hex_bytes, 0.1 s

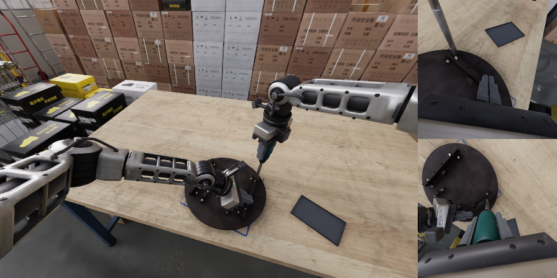R 180 372 376, 0 100 0, 79 0 61, 36. L 133 512 294, 71 70 4, 5 1 -100, 0. Base. Head 11 40. Camera 571, 0 64 77, 100 0 0

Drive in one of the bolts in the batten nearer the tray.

80680282D800800800C2D800800800800800800F3D800800800800800
